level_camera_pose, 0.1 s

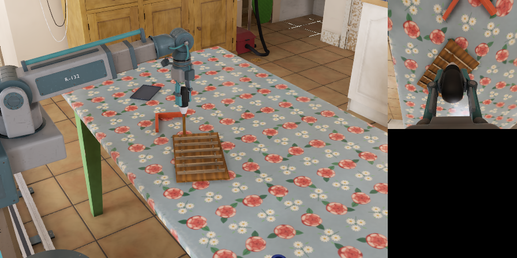R -52 734 1502, 0 100 0, 69 0 73, 36. Base. Camera 914, -1 50 87, 100 2 0
R487684626500600500569500573036 B500500500

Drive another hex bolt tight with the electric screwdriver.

R484684625500600500569500572020
